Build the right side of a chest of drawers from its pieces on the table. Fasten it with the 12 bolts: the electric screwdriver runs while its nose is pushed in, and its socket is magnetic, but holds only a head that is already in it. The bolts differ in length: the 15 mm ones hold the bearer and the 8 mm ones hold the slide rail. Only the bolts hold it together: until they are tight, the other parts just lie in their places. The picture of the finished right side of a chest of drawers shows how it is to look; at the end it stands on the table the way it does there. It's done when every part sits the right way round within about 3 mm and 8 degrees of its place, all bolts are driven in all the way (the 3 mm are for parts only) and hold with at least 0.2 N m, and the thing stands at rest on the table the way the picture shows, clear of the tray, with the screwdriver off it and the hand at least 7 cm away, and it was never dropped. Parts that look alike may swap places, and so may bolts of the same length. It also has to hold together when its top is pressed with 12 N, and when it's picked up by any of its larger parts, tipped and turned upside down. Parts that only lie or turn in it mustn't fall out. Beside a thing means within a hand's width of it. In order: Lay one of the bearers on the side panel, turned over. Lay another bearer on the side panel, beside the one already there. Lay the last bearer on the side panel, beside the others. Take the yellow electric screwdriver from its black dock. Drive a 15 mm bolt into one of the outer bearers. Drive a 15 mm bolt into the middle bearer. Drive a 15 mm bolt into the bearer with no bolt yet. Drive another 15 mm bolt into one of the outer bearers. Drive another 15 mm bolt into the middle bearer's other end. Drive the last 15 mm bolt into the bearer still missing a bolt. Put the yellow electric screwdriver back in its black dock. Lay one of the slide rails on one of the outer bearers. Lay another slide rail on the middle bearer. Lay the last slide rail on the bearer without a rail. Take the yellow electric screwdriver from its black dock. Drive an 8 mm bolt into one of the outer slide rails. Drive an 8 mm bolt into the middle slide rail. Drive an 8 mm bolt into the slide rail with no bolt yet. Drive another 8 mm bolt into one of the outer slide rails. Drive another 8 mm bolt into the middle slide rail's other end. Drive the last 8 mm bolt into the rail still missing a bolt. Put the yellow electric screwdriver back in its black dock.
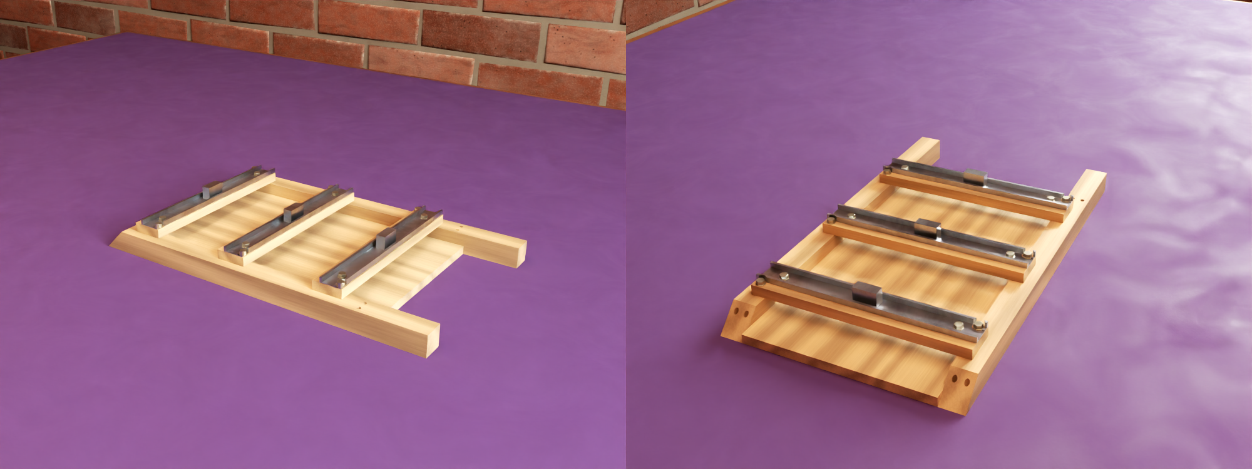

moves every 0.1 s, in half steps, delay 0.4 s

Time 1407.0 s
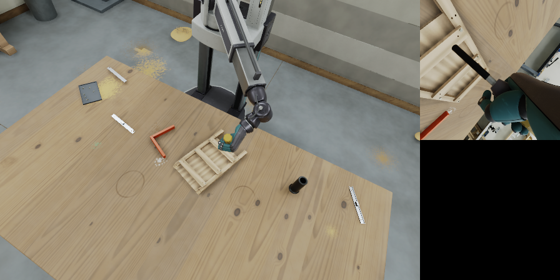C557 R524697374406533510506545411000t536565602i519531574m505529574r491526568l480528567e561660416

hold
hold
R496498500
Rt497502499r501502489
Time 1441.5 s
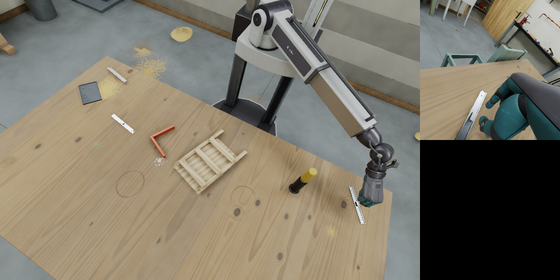C557 R681720326500600497498497400011t515526622i515569623m507536586r491532578l482532569e665666377

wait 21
R498502500
R502518502
R506534502
R508542500
R506540500
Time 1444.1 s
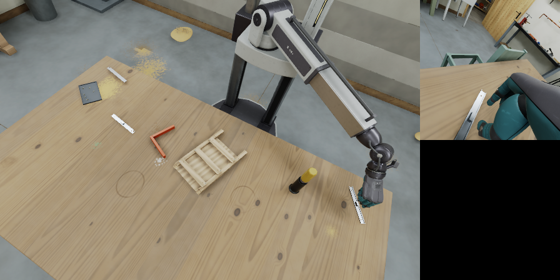C557 R681721326500600497498497400015t515524622i515571623m507536587r491532578l482532570e665666377

R502526500
R500508500
hold
hold
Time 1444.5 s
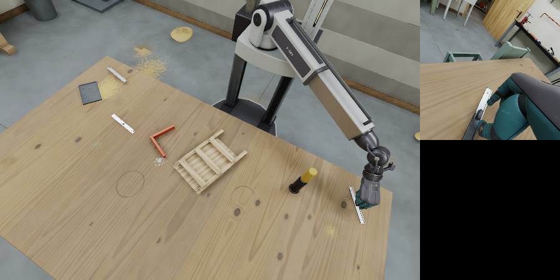C557 R682729326500600497498497400015t515524622i515571623m507536587r491532578l482532570e667673377

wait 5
R498502498
R498504498
R496504500
R496504500
R498504500
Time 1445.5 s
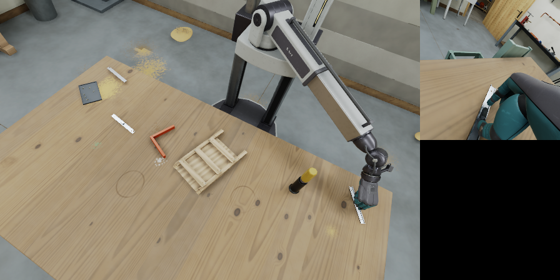C557 R683730326500600497498497400015t515524622i515571623m507536587r491532578l482532570e667675377

R498504498
R498500500
hold
hold
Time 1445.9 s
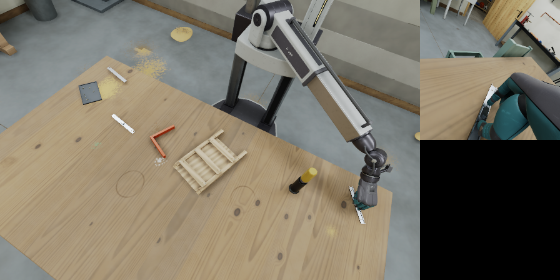C557 R683731326500600497498497400015t515524622i515571623m507536587r491532578l482532570e667676377

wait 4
Rt501500500
R498498498
hold
Rt500503500i500494499
Rt500505500i501492499
hold
Rt500504500i500499500
Rt500504500
R498500500t500504500
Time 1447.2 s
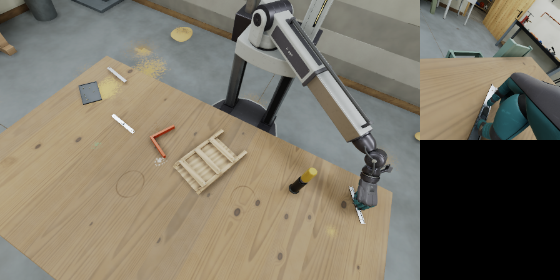C557 R683731326500600497498497400010t515526622i515566623m507536587r491532578l482532570e667675377

Rt499504500i500499500
Rt499505500
Rt499500500i500498500
Ri501496500
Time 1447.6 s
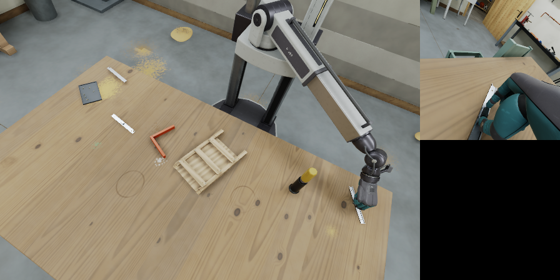C557 R683731326500600497498497400004t516531622i515565623m507536587r491532578l482532570e667675377

Ri501495499
Rt500506498i500497499r500499499
R498500500t501511497i501493499m500499497r500499496l501499498
Rt502515495i502490498m500498496l502499496
R498500498t502513496i502489498m500498496r500499496
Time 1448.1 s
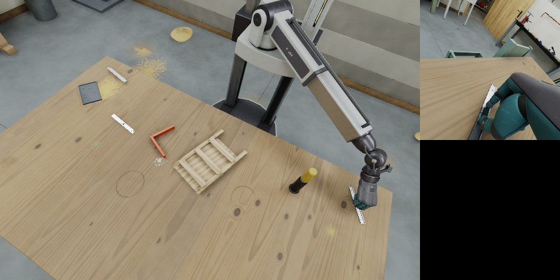C557 R683731326500600497498497400003t515532622i516563622m507536587r491532578l482532570e667675377

R498502498i501487497m500498496r500499496l502500496
Ri501488497m500498496r500499496l501499496
Rm500499496r500499496l501499496
Rm500499496r500499496l501499496
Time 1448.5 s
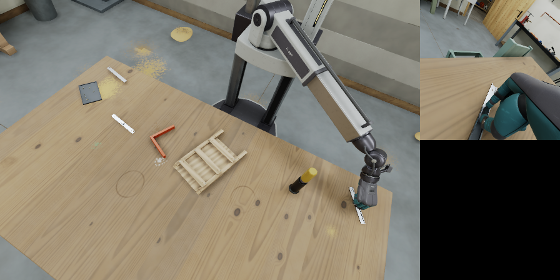C557 R683731326500600497498497400000t515534622i516562622m507535583r491531575l483531567e667676377

Rm500499496r500499496l501500496
R498500500m500499496r500499496
Rm500499496r500499496
Rm500499496r500500496l500501498
Rm500500496r500500496
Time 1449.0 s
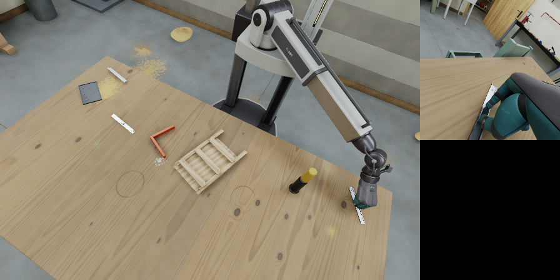C557 R683731326500600497498497400000t515534622i516562622m507533578r492529570l483530561e667676376

hold
Rm500501498r500500497
Rm500500498
hold
hold
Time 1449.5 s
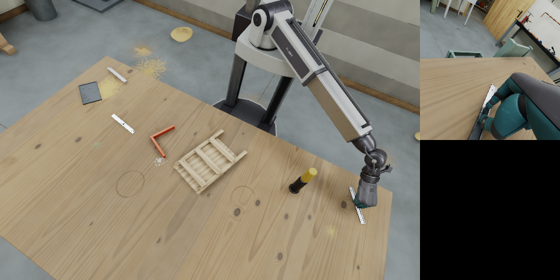C557 R683731326500600497498497400000t515534622i516562622m507532571r492529564l483531557e667676376

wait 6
R498490500
R500474500
R500456500i502490497
R498446498
R496444498t502513495
R496446498i501489497
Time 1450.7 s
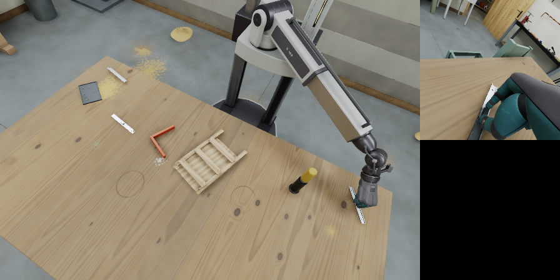C557 R683729326500600497498497400000t515534622i516561622m507532570r492529564l483531556e667674377

R498460498
R498482498
R498494498i502488497
Rt502511496
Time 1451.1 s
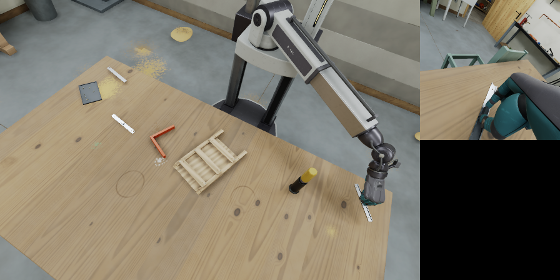C557 R683718326500600497498497400000t515535622i516563622m507532570r492529564l483531556e667664377

hold
Rt501511496
hold
hold
hold
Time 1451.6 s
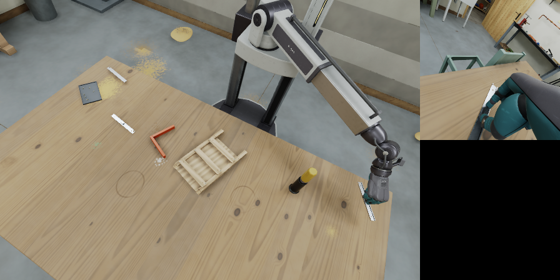C557 R683715326500600497498497400000t516535622i516563622m507532570r492529564l483531556e667662377

hold
hold
hold
hold
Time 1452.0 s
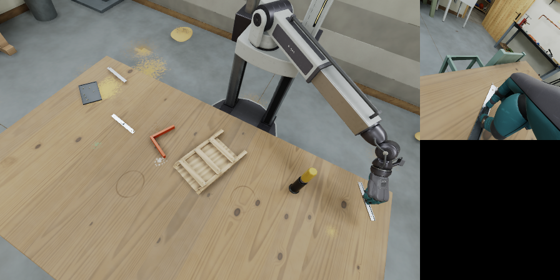C557 R683716326500600497498497400000t515535622i516563622m507532570r492529564l483531556e667662377

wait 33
Ri501487497
hold
Ri502487497
hold
hold
hold
R494494500
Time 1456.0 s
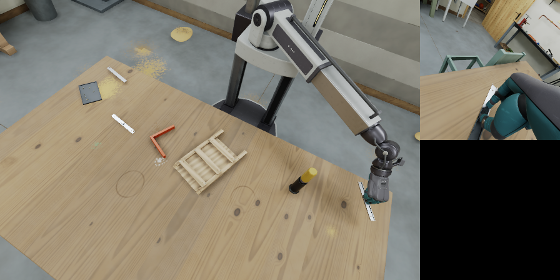C557 R683716326500600497498497400000t515535622i516563622m507532570r492529564l483531556e667662377

R478474505500506500500
R460452508500514500500
R445438511500520498500
R436434510500524498500
R428432510500528500500
R426432508500530502500
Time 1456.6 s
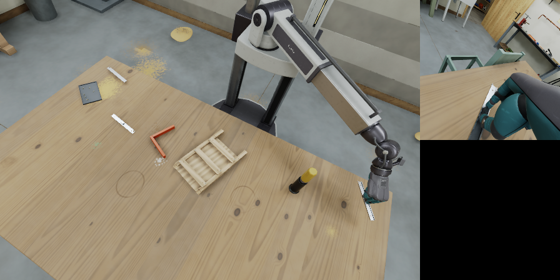C557 R680712327500600496495496400000t515535622i516563622m507532570r492529564l483531556e664658378

R420434509502530500500
R416438509502532500500
R413442513502532500500
R411446515500534502500t501510497
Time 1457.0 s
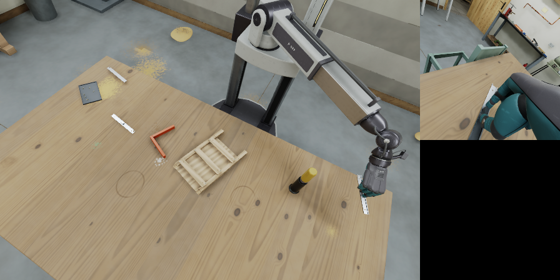C557 R667698329500600496477496403000t515535622i516563622m507532570r492529564l483531556e656646381

R409446515500534502500
R407448516502534502500
R403452514502536500500t502512496
R401460514500536500500
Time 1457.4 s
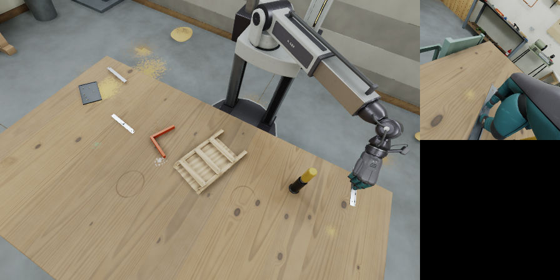C557 R649686332500600497456497410000t515535622i516563622m507532570r492529564l483531556e646635383

R399466516500538502500
R397472518502538502500t501512496
R399476520502538500500
R399480520502538500500
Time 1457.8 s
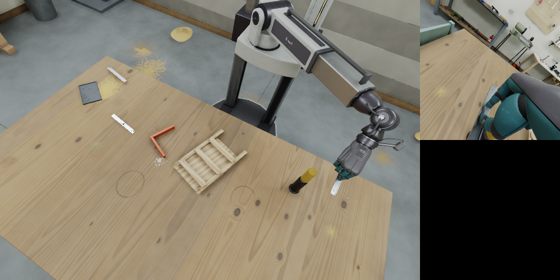C557 R630675335500600497435497424000t515534622i516562622m507532570r492529564l483531556e635626383

R399486518502538502500
R397490514502540502500
R393498516500540500500
R393506520500540500500
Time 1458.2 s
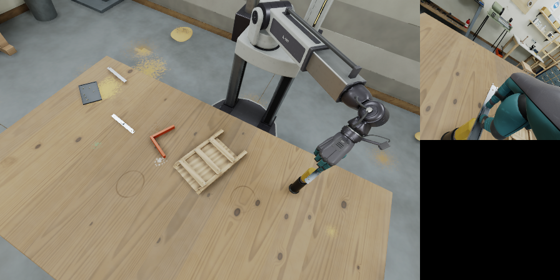C557 R609669339499600498417498445000t515534622i516562622m507532570r492529564l483531556e622622383

R393514520502540502500
R395520514502538502500
R397528512502538500500
R401532514500538500500
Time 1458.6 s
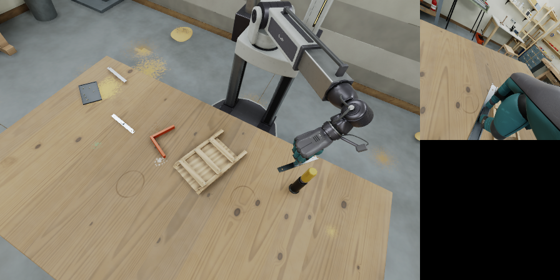C557 R588668343499600498404498470000t515534622i516562622m507532570r492529564l483531556e607621380

R403536516500536500500
R401540518502536500500
R401544516502536500500
R403544514500534502500
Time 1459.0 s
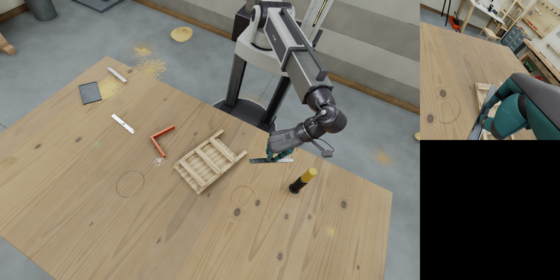C557 R567673347499600499400499498000t515534622i516562622m507532570r492529564l483531556e591626376

R407546516500534502500
R413546517500534500500
R415552519502532500500
R415558517502532500500
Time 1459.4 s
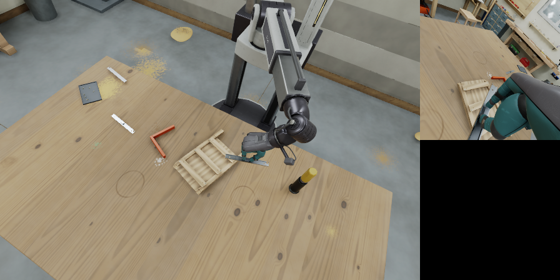C557 R546682350499600500403499524000t515534622i516562622m507532570r492529564l483531556e574633371

R417562515500530500500
R421564513500530500500
R427568512500528500500
R433568512500526500500
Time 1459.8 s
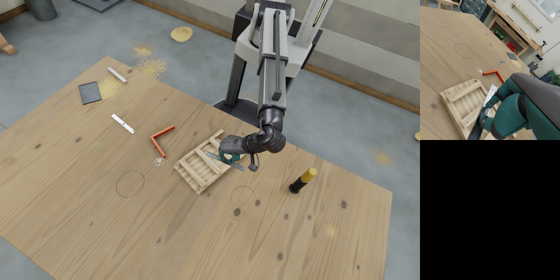C557 R528692354499600501411499546000t515534622i516562622m507532570r492529564l483531556e557643368

R440566510500522500500
R448562507500518500500
R460556504500514502500
R472548504500510502500
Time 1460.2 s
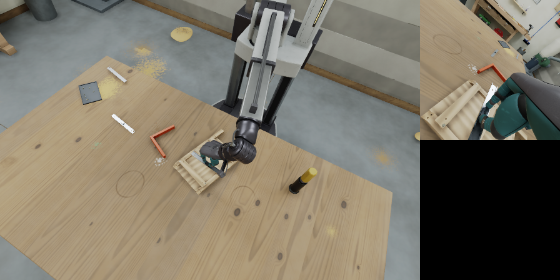C557 R512707356500600501424499564000t515534622i516562622m507532570r492529564l483531556e541655364

R486528501500504500500
hold
hold
hold
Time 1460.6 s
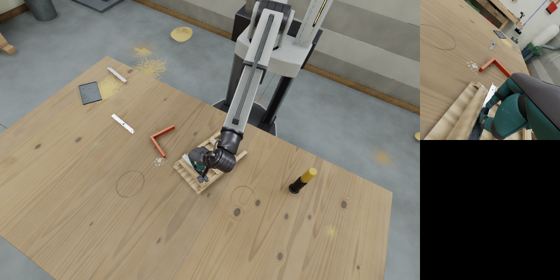C557 R503719358499600501432499574000t515534622i516562622m507532570r492529564l483531556e532666362

hold
hold
hold
hold
hold
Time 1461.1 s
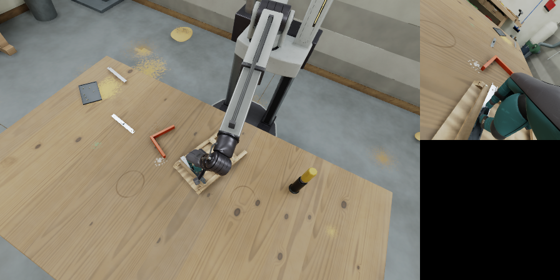C557 R502722358499600501433499574000t515534622i516562622m507532570r492529564l483531556e531667362

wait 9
Rt502512496
hold
hold
hold
hold
hold
hold
Rt501512496
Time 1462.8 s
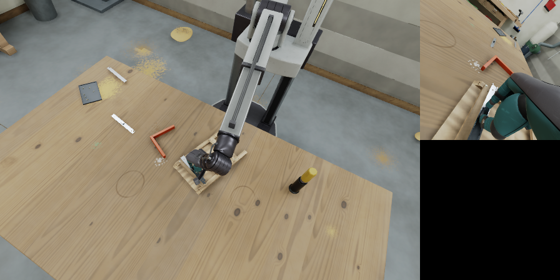C557 R502722358499600501433499574000t516534622i516562622m507532570r492529564l483531556e532667362

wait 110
Rt500512495
hold
Rt501512496
hold
hold
hold
hold
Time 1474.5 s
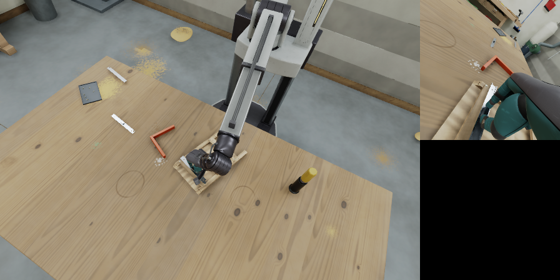C557 R502722358499600501433499574000t514534622i516562622m507532570r492529564l483531556e532667362

hold
hold
hold
hold
Rt502512496
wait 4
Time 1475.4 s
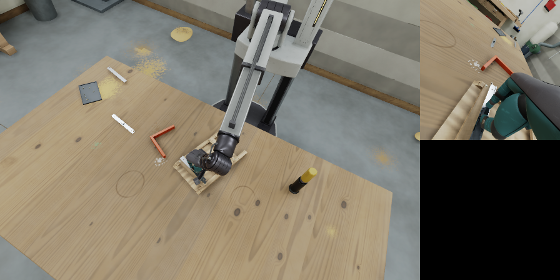C557 R502722358499600501433499574000t515534622i516562622m507532570r492529564l483531556e532667362

Ri502489497
hold
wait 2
Rt502512496
hold
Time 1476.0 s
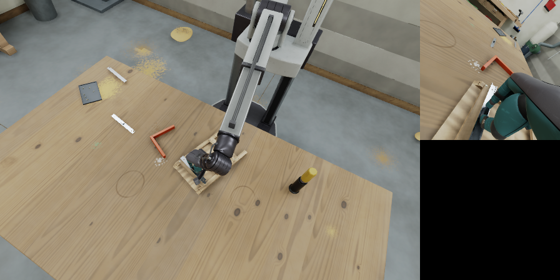C557 R502722358499600501433499574000t515534622i516562622m507532570r492529564l483531556e532667362

hold
hold
hold
hold
hold
